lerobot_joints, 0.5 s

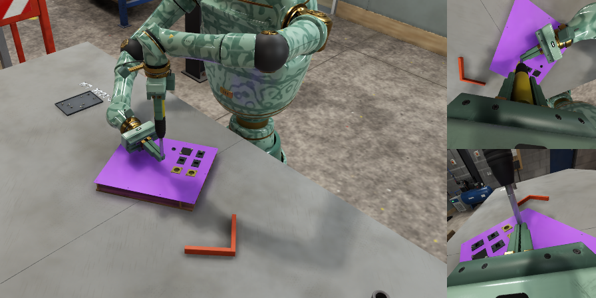R joints 52 22 -69 71 -57 49 -109, 492 58 81, 0 98 -21, 100 0 -1, 2. L joints 112 21 -102 93 133 -100 57, 492 69 247, 0 1 -100, -69 -72 0, 30. Torso joints 303. Base. Camera 1139 922 972, -57 -53 -63, -71 71 4
{"right_j1.pos": 51.5, "right_j2.pos": 21.6, "right_j3.pos": -69.3, "right_j4.pos": 71.5, "right_j5.pos": -57.4, "right_j6.pos": 49.0, "right_j7.pos": -108.9, "right_grip.pos": 1, "left_j1.pos": 112.4, "left_j2.pos": 21.0, "left_j3.pos": -102.0, "left_j4.pos": 93.3, "left_j5.pos": 133.3, "left_j6.pos": -99.7, "left_j7.pos": 56.8, "left_grip.pos": 27, "t1.pos": 302.8, "forward.pos": 0.0, "left.pos": 0.0, "turn_left.pos": 0.0}

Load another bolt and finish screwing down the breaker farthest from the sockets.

{"right_j1.pos": 51.5, "right_j2.pos": 21.6, "right_j3.pos": -69.3, "right_j4.pos": 71.5, "right_j5.pos": -57.4, "right_j6.pos": 49.0, "right_j7.pos": -109.0, "right_grip.pos": 9, "left_j1.pos": 112.5, "left_j2.pos": 21.0, "left_j3.pos": -102.0, "left_j4.pos": 93.3, "left_j5.pos": 133.4, "left_j6.pos": -99.7, "left_j7.pos": 56.8, "left_grip.pos": 18, "t1.pos": 302.9, "forward.pos": 0.0, "left.pos": -0.1, "turn_left.pos": 0.0}
